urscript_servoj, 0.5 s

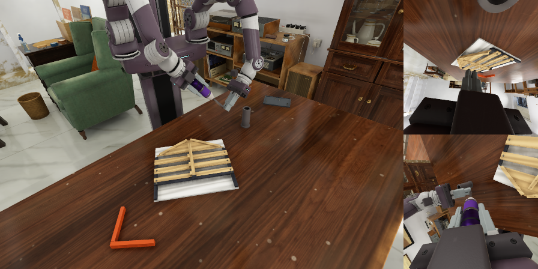R joints -7 22 34 91 64 46 -51, 457 3 1035, 4 65 -76, 12 -75 -65, 35. L joints 13 44 34 87 72 48 14, 458 123 911, 13 -69 -71, 99 10 8, 2. Torso joints 783. Base. Camera 1147 -330 1423, -71 33 -63, 46 89 -5
servoj([-0.1163, 0.3796, 0.6013, 1.5816, 1.1174, 0.7998, -0.8949]) # right
rq_move(161) # right
servoj([0.2329, 0.7613, 0.5898, 1.5164, 1.2543, 0.8430, 0.2527]) # left
rq_move(250) # left
set_torso([0.783])
set_base([0.000, 0.000, 0.0000])

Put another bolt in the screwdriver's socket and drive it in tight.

servoj([-0.1216, 0.3905, 0.6133, 1.5732, 1.1416, 0.8036, -0.9160]) # right
rq_move(255) # right
servoj([0.2313, 0.7611, 0.5907, 1.5162, 1.2586, 0.8497, 0.2496]) # left
rq_move(255) # left
set_base([0.000, 0.000, 0.0001])
